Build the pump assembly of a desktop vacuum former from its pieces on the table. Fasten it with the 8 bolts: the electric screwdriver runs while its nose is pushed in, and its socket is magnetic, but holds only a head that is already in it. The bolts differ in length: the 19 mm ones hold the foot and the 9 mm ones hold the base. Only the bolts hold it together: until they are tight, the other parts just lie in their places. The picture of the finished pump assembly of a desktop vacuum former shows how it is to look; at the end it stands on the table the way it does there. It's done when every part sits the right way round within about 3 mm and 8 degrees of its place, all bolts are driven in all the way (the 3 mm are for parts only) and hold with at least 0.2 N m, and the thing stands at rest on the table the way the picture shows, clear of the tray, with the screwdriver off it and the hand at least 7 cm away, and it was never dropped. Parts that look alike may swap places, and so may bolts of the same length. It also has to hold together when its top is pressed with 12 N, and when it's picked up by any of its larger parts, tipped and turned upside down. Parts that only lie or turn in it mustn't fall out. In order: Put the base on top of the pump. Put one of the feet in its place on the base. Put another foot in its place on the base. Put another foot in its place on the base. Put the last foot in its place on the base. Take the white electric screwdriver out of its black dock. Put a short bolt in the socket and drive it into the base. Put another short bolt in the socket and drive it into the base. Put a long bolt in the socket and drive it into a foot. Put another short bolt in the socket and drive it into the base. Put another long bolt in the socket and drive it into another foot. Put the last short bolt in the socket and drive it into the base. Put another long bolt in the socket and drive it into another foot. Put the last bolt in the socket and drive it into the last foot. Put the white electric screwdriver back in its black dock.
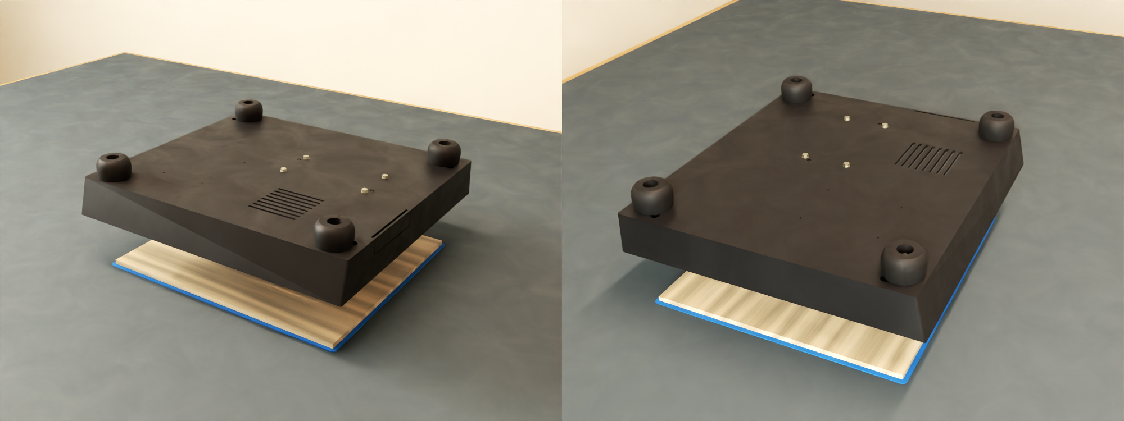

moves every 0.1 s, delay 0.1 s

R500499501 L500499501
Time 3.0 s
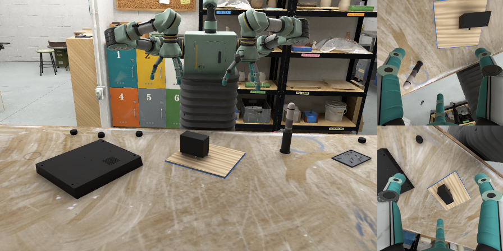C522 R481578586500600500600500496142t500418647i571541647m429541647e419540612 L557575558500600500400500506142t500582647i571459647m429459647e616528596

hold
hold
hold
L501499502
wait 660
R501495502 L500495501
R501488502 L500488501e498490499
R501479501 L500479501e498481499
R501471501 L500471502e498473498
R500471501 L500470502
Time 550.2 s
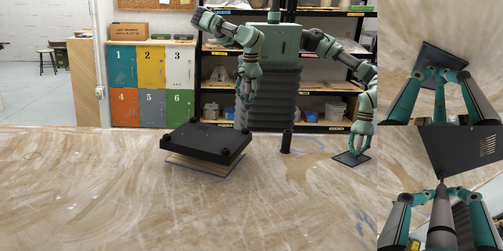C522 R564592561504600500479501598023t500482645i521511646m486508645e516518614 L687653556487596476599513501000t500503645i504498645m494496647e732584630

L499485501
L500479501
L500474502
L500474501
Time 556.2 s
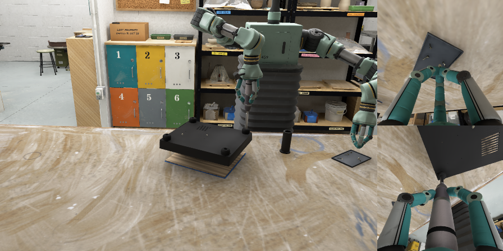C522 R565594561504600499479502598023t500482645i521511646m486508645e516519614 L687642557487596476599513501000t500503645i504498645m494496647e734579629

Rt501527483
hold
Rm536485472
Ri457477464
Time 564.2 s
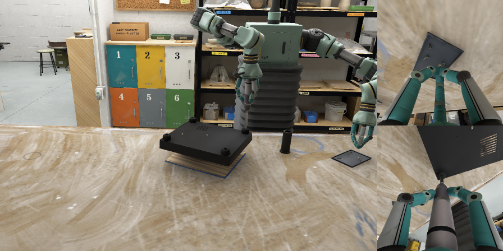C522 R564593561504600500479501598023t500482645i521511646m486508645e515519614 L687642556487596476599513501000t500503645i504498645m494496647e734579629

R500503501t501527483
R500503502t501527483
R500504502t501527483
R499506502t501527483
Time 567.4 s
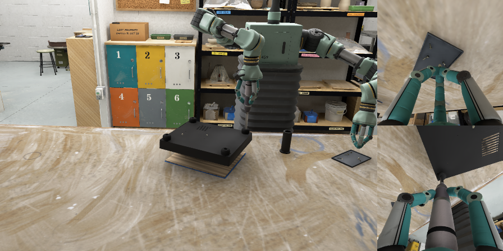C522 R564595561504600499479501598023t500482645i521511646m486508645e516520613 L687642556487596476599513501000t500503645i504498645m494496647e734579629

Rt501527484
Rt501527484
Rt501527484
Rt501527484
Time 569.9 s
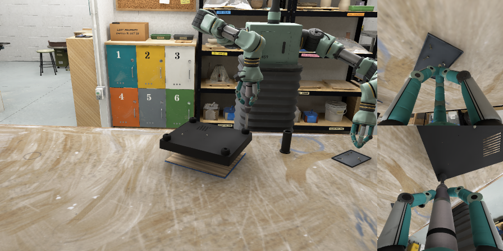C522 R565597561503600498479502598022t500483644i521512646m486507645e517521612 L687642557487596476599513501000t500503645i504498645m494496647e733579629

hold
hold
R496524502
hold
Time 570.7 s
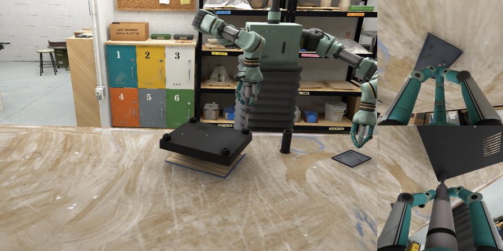C522 R565597561503600498479502598022t500483644i521512646m486507645e517521612 L687642557487596476599513501000t500503645i504498645m494496647e733579629

hold
hold
Rm534479470
hold
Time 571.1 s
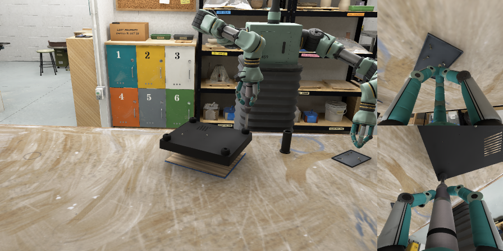C522 R565597561504600499478502598023t500483644i524510646m488510645e517522612 L688642557487596476599513501000t500503645i504498645m494496647e733579629

hold
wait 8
R496521502
R496517502
R496511502
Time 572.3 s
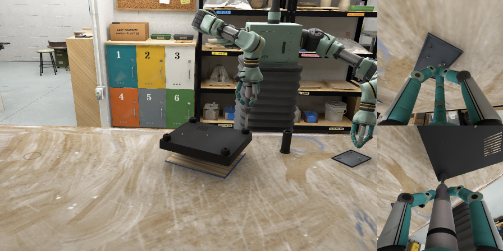C522 R565597561504600498479502598023t500483644i522511646m486508645e516522612 L687642557487596476599513501000t500503645i504498645m494496647e733579629

R496503502
R497496502
R497488502
R498479502
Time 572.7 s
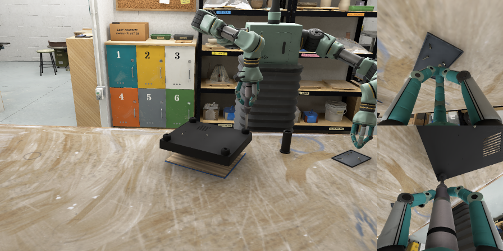C522 R565597561504600499479501598023t500483644i522511646m486507645e516521613 L687642556487596476599513501000t500503645i504498645m494496647e733579629

R499473503
R500470503
R500475503i460476468m536482469
R500485502
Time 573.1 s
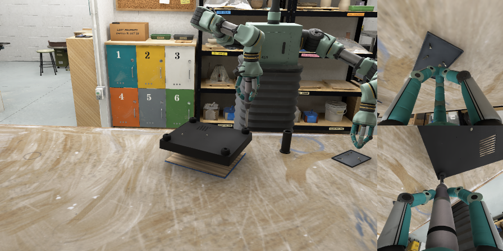C522 R564591561504600499479502598023t500483645i521512646m485506645e516517615 L687642556487596476599513501000t500503645i504498645m494496647e734579629

hold
hold
hold
Ri460475468m536483469
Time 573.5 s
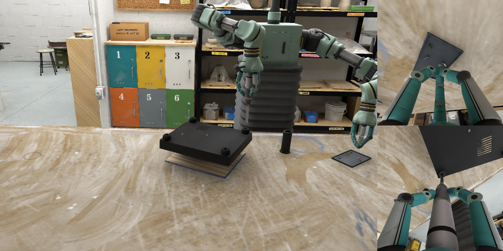C522 R564587561504600499479502598023t500482645i521512646m485507645e516515615 L687642556487596476599513501000t500503645i504498645m494496647e734579629

hold
hold
hold
hold
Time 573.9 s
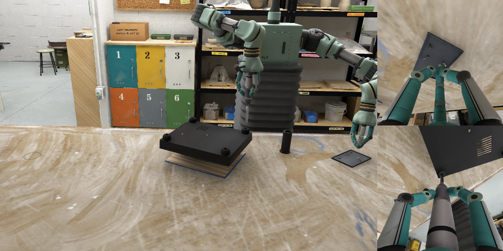C522 R564587561504600499479502598023t500482645i522511646m486507645e516515615 L687642556487596476599513501000t500503645i504498645m494496647e734579629

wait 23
Ri460475468
hold
hold
hold
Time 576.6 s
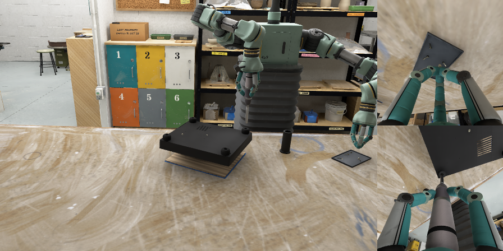C522 R564587561504600499479502598023t500482645i522511646m486507645e516515615 L687642556487596476599513501000t500503645i504498645m494496647e734579629

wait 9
Rm536483470
hold
hold
hold
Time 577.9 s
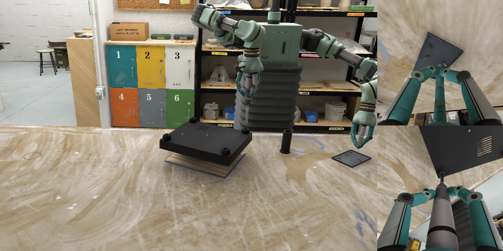C522 R564587561504600499479502598023t500483645i522511646m486508645e516515615 L687642556487596476599513501000t500503645i504498645m494496647e734579629

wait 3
Rm535482470
Ri458476468
hold
Ri458477467
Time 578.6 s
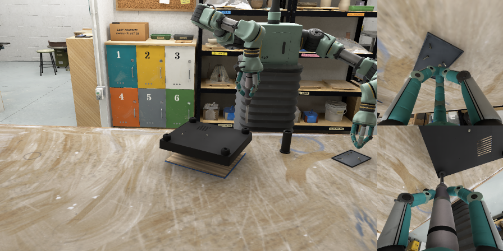C522 R564587561504600499479502598023t500482645i523510647m486508645e516515615 L687642556487596476599513501000t500503645i504498645m494496647e734579629

hold
hold
Ri459476467
hold
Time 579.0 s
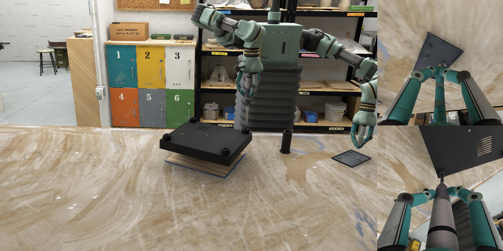C522 R564587561504600499479502598023t500483645i522511647m486508645e516515615 L687642556487596476599513501000t500503645i504498645m494496647e734579629

hold
L497499502499503499500
R499499502501499499500 L493498504499507498500
R499499502501499498500 L486498508498516497500
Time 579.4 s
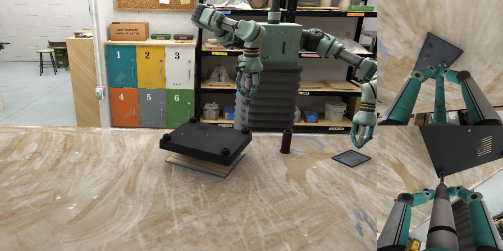C522 R564587561504600499479502598023t500483645i522511647m486508645e516515615 L687642556487596476599513500000t500503645i504498645m494496647e734579629

R499500503502498497500 L478496511497524495500
R499501503503498496500 L470495514496533493500
R499502504503497495500 L463494517495540491500
R500503504504497494500 L459494519494545490500
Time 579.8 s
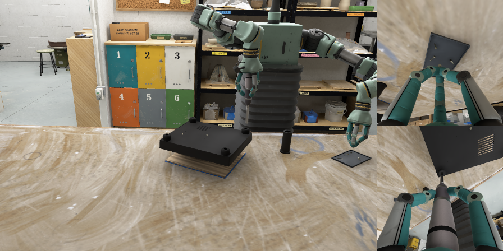C522 R564587561506600501477500597023t500483645i522511647m486508645e515517615 L682642559487596476597508478000t500503645i504498645m494496647e733578628

R500503505505496492500 L457494520494548490500
R500505505506495491500 L456493521494549490500
R499506506507495489500 L456494521494549490500
R499507507508494488500 L456493522493549490500e484489479
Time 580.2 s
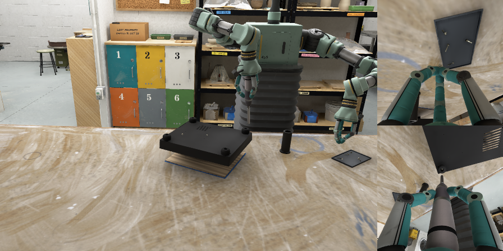C522 R565589562514599507473497596023t500483645i522511647m486508645e513520615 L668640565485596477574496433000t500503645i504498645m494496647e730576624

R500507507508494487500i458476467m535482470 L456493521493549491500
R500507507508493487500 L456493521493550491500
R500508507508494487500 L456494521493549491500
R500508507507494486500 L456494521492549491500
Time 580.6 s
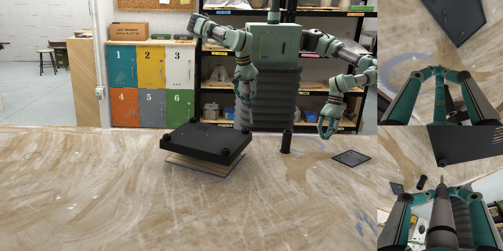C522 R565592564526595517466493594023t500483645i522511647m486507645e511525614 L654639571483596478528483406000t500503645i504498645m494496647e725573618

R500508507507494486500 L455494521492549491500
R500508507507494486500 L456493521492549491500
R500508507507494486500 L456493521492549491500
R501509507507494485500 L456494521491549491500
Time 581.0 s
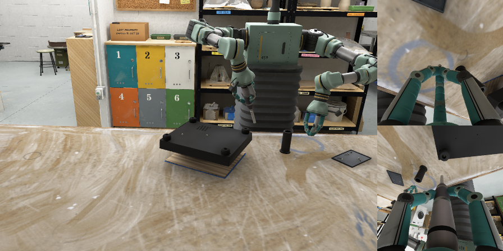C522 R566595566539588526459491591023t500483645i522511647m486507645e510532614 L640637577481596479474475407000t500503645i504498645m494496647e717570610

R501509508506494485500 L456494521491549492500
R501509508506495485500 L456494521491549492500
R501509508506495486500 L456494521491549492500e458480477
R501508507506495486500e507519494 L456494521490549492500
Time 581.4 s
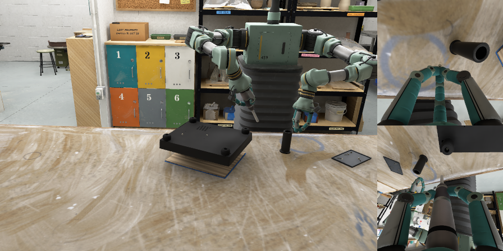C522 R566598569550579535451492587023t500483645i522511647m486507645e509539613 L626635584479596480428472436000t500503645i504498645m494496647e706566603

R502508507505495487500 L457493520490549492500
R503507507504496488500 L457493520490549492500
R504510509504497489500 L458494521490548492500
R506510509503498492500 L461495520491544493500
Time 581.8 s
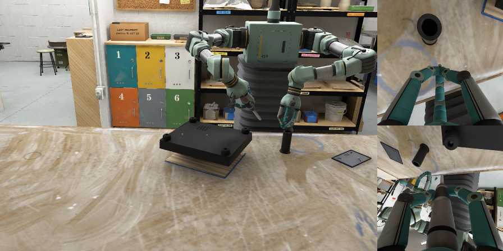C522 R567601570559568543446495584023t500483645i522511647m486507645e510544612 L612634590478596481404475486000t500503645i504498645m494496647e692558597

R508508509502499495500i458477467 L466495517492539494500
R509506508 L475496513494530495500
R508505507 L483497510496521497500
R506503505 L491497506497512498500
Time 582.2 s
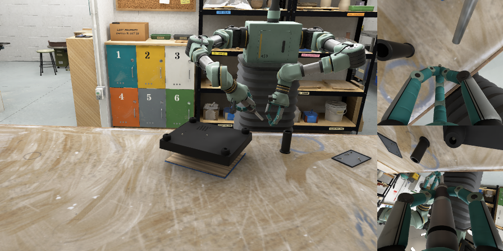C522 R568604573563563546444496583023t500483645i522511647m486507645e510548612 L600633596477596483407483531000t500503645i504498645m494496647e678552594

R505502504i458476467
hold
hold
hold
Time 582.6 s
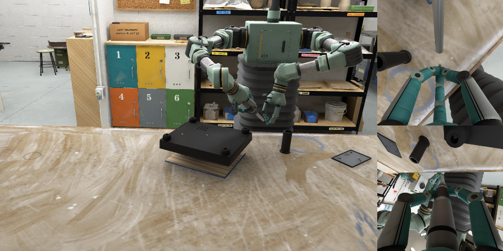C522 R570606574563562546444496583023t500483645i522511647m486507645e510549612 L597632597477596483410486541000t500503645i504498645m494496647e675551593

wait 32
Ri458476466
hold
hold
hold
R502500503501500500500
R504503504502500500500
R508508505504500500500
R512512506505500500500
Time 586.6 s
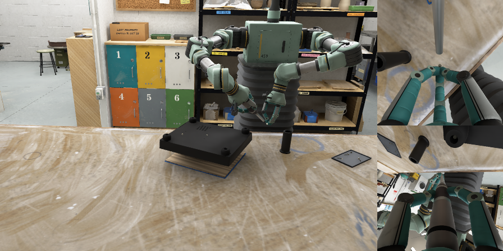C522 R570606574563562546444496583023t500483645i522511647m486507645e510550612 L597632597477596483410486541000t500503645i504498645m494496647e675551593

R513513507505501500500
R511510507
R507506506
hold
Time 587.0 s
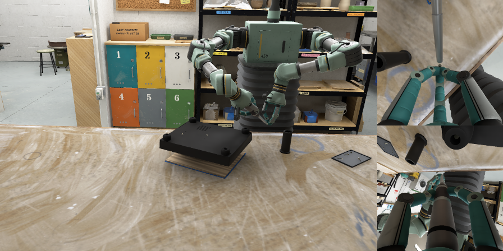C522 R573611576564559549444491583023t500483645i522511647m486507645e512553611 L597632597477596483410486541000t500503645i504498645m494496647e675551593

Ri458477466
hold
hold
hold
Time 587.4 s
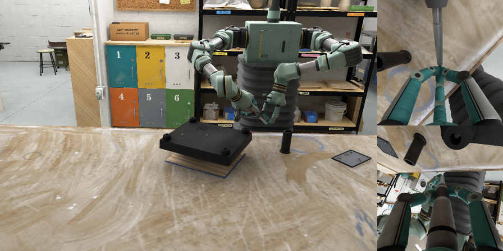C522 R574612576564559549445491583023t500483645i522511647m486507645e512554611 L597632597477596483410486541000t500503645i504498645m494496647e675551593

hold
hold
Ri458476466
hold
hold
Rm535482471
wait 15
R502499503
R503500503
R503501503
R503500503
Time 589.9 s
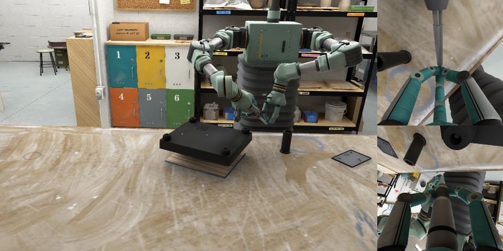C522 R574612577564559549445491583023t500483645i522511647m486507645e512554611 L597632597477596483410486541000t500503645i504498645m494496647e675551593

hold
R502499502
Rm535483471
R502498501
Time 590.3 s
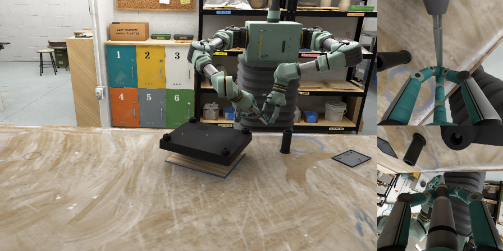C522 R575613577564559549445491583023t500483645i522511647m486507645e512555611 L597632597477596483410486541000t500503645i504498645m494496647e675551593

hold
R502497502
R502497503
hold
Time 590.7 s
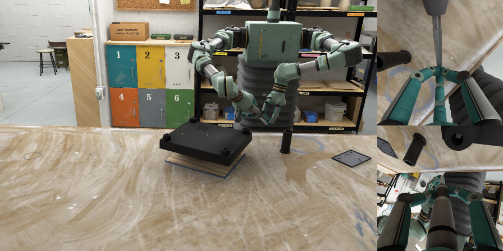C522 R575613577564559549445491583023t500483645i522511647m486507645e512555611 L597632597477596483410486541000t500503645i504498645m494496647e675551593

R500498503
hold
R500499502
hold
